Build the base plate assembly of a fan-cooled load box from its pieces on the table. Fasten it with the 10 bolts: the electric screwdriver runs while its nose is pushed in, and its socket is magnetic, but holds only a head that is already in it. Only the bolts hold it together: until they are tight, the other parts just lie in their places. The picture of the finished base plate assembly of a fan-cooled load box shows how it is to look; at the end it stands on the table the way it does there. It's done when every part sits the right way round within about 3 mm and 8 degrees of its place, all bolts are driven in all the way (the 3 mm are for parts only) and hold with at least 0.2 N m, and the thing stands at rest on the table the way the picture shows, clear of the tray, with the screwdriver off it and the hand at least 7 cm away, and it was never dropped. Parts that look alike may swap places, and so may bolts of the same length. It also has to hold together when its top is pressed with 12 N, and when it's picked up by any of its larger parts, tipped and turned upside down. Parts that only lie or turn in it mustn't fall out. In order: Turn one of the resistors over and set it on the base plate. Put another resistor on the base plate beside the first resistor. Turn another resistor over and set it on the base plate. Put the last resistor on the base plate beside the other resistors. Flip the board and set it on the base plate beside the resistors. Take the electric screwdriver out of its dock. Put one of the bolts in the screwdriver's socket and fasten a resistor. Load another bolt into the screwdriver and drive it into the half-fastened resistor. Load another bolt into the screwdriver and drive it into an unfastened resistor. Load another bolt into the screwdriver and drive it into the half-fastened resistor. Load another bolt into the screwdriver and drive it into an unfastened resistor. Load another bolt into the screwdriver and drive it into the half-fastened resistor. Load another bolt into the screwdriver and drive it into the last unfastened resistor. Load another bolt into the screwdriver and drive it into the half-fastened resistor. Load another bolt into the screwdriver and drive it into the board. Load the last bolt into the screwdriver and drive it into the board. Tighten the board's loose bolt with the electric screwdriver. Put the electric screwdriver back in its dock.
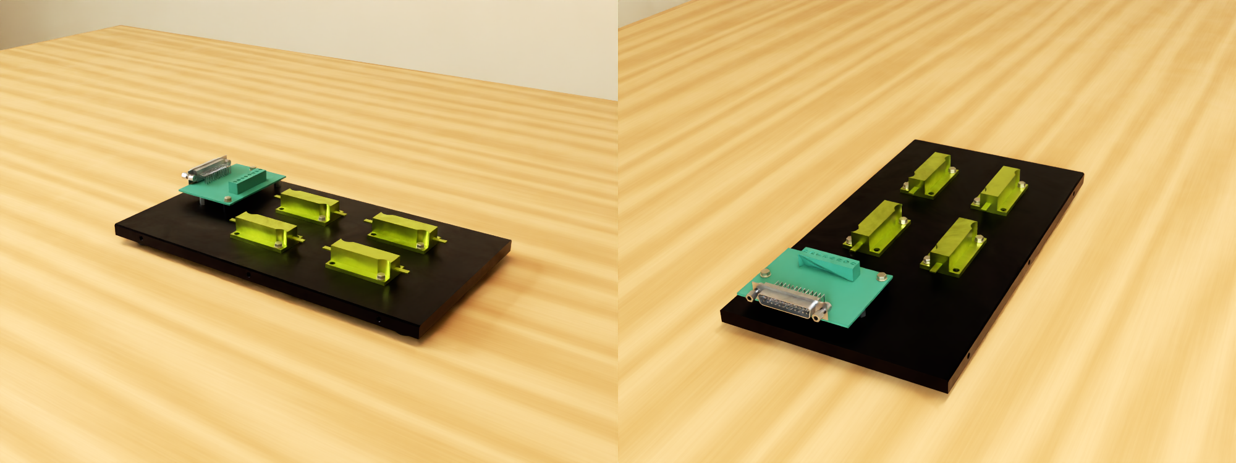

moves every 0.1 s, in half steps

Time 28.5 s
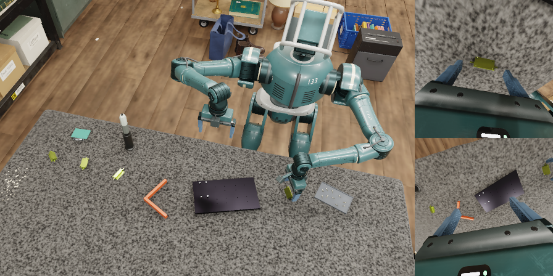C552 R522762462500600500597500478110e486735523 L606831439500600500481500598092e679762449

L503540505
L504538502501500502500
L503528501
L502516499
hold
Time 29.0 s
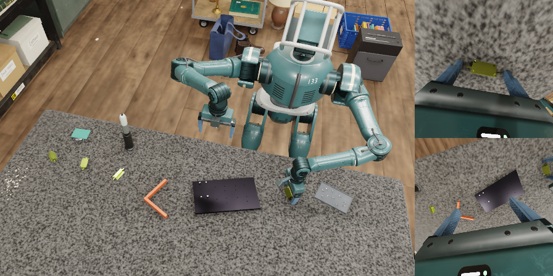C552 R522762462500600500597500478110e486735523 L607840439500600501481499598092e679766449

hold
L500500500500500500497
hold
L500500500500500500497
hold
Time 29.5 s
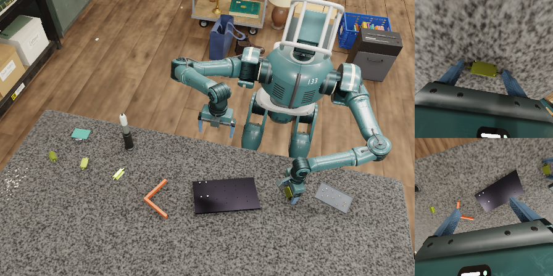C552 R522762462500600500597500478110e486735523 L607840439500600501481499598086e679766449

L500500500500500500497
hold
L500500500500500500497
hold
L500500500500500500497
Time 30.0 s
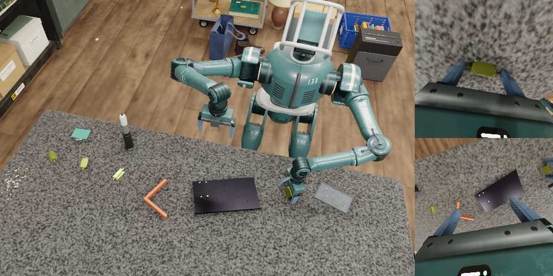C552 R522762462500600500597500478110e486735523 L607840439500600501481499598080e679766449

hold
L500500500500500500497
hold
L500500500500500500497
hold
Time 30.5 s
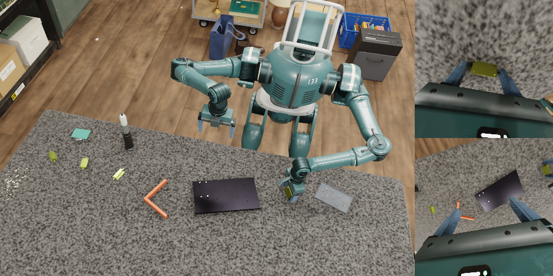C552 R522762462500600500597500478110e486735523 L607840439500600501481499598071e679766449

L500500500500500500497
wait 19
R503502501499500498460 L500498500
R515508497496498493460 L500482500
R533518495492494484460 L499460498
R560532489484492472460 L497434499501496502500
R584544486478488462460 L496418501501486504500
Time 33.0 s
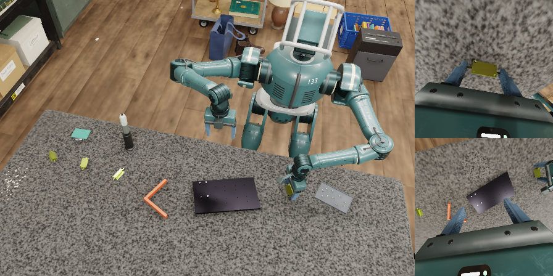C552 R529766461511599494598488482082e485738524 L607832439499600501480499598071e680762449

R596546485471486457460 L489426505503466515500
R597546484470486455463 L482446509505444526500
R599548483468488454500e486540526 L478462510510426534500
R601548482466488455500 L475468509516416539500
R601548486466488455500 L473470510523414542500
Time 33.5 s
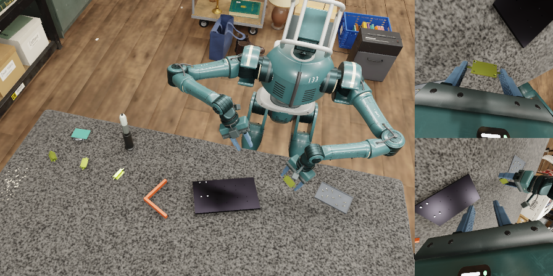C552 R555779456550582472586448502037e482749530 L602817441474597501434482573071e691759451

R600548489464488456500 L476472514530416542500
R598544488464490459500 L474468512536418541500
R592542490466492460500e505550489 L476468514542422542500
R569534493475494469500 L476470514547426543500e540526521
R543522496481498479500 L477468513555430543500
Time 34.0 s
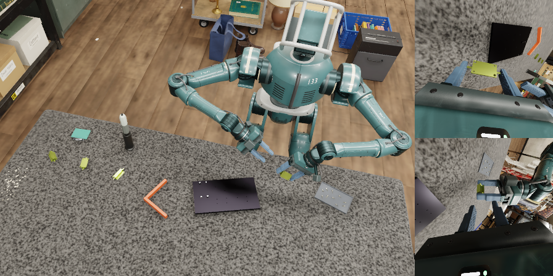C552 R579790453577549458562426527036e482763529 L596809445439579499421439499071e703767457

R521508498 L478462510559434543500
L481464510564440542500
L482464512568446541500
R500502500 L482466512568452541500
L485474510554464534500
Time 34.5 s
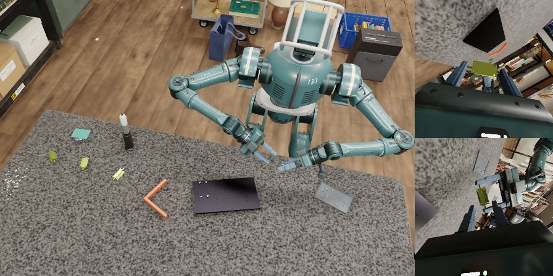C552 R581791453579543456558425531036e483764528 L590800448416554498462437432071e711775464

L492482505536478522500
L495492503519490511500
L498498501
hold
hold
hold
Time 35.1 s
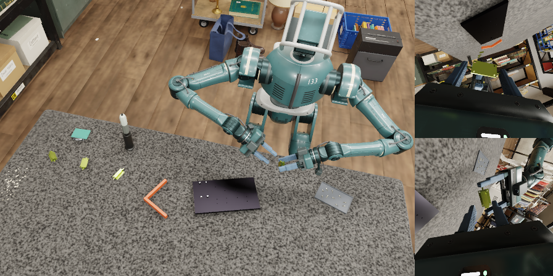C552 R581792453579543456559425531036e483764528 L589797449409542496481451415071e712777466

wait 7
R500500500499500498500
hold
hold
hold
hold
hold
R507502496
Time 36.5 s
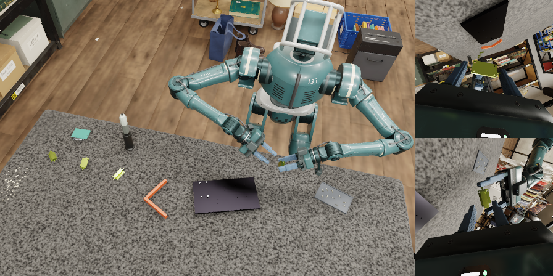C552 R581792453579543456558425531036e483765528 L589797449409542496481451415071e712777466

R513504491
R522510486
R528514481
R532516479
R530516483499500503500
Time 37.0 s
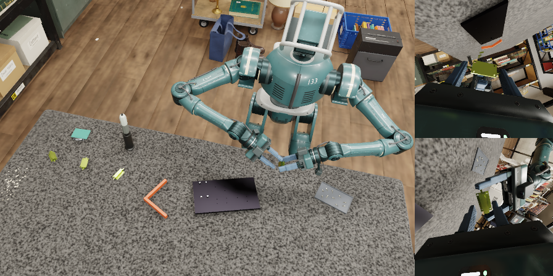C552 R588794449579543456558425531036e486766521 L589797449409542496481451415071e712777466

R521512488
R514504493500500500500
hold
R502500499
hold
R500500500500500500464
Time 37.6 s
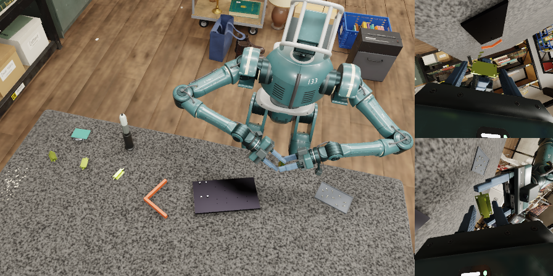C552 R591796447579543456558425531036e488767517 L589797449409542496481451415071e712777466

hold
hold
hold
hold
hold
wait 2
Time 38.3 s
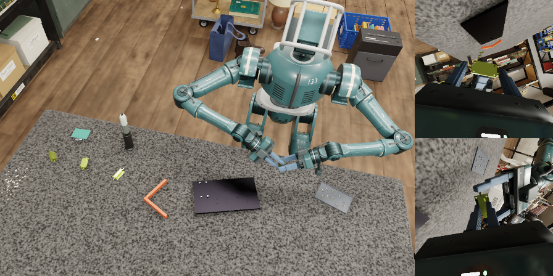C552 R591796447579543456558425531013e488767517 L589797449409542496481451415071e712777466

hold
hold
hold
hold
L501498502500500500521
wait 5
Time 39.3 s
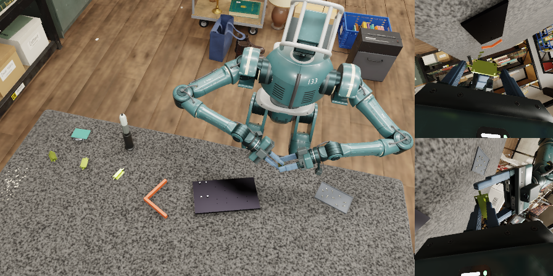C552 R591796447579543456559425531013e488767517 L589797449409542496481451415079e712777466

hold
hold
L504498499
R500500500 L517492501
R491504497508504502500 L537482502
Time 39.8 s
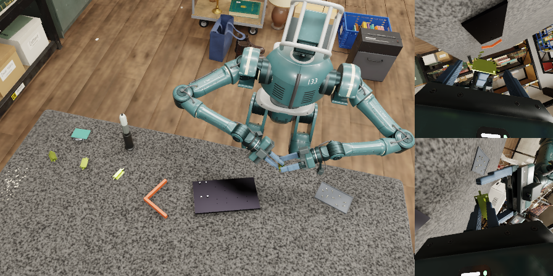C552 R591796447579544456559425530013e488767517 L591795449409542496481451415092e713777467

R472516490525512505500 L562474503501500497500
R447526482544522509500 L578476499500500488500
R423536474564534513500e498466494 L583492491500500471500e543450529
R406540466573544517500 L582508482503502453500
R398542464574552521500 L582520472504502437500
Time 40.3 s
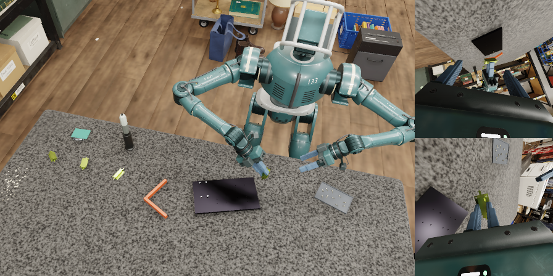C552 R572805441561572466567431473013e488761516 L612793447423563497469458415092e725766474

R396542465569558524500 L583526467505500427500
R397540467564562528500 L584528464503498421500
R399538466557566529500e528466455 L585528466502500422500
R401540467551570534500 L587522469503500424500
R404544467544570538500 L579514474503500431500
